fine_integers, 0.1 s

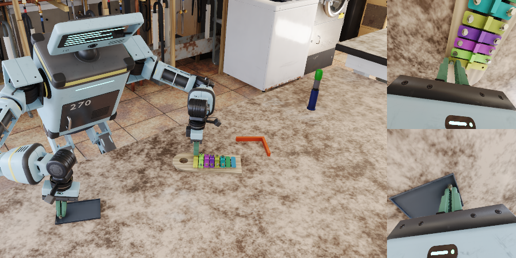R 516 -317 18, -8 -14 -99, -51 -85 16, 4. L 524 266 37, -1 0 -100, 75 -66 -1, 16. Base. Camera 1482 -535 915, -66 54 -53, 62 78 3
51641,-31700,1775,28782,-8011,-635,378,52424,26564,3670,-28576,-12946,58,1612,0,0,0

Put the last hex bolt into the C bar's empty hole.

51606,-31562,2776,28843,-7959,-612,0,52539,26451,4666,-28578,-13023,105,1612,-2,15,1
